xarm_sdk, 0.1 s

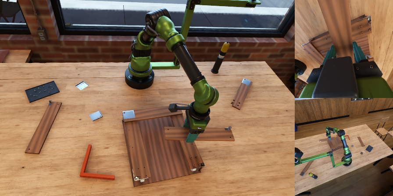R 463 145 141, 0 0 -100, 100 -9 0, 55. Camera 837 -120 778, -66 14 -74, 12 99 8
arm.set_servo_cartesian([462.5, 144.7, 141.2, -179.8, 0.0, 84.6])
arm.set_gripper_position(501)

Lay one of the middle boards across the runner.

arm.set_servo_cartesian([469.5, 102.0, 146.1, -179.8, 0.0, 88.1])
arm.set_gripper_position(416)
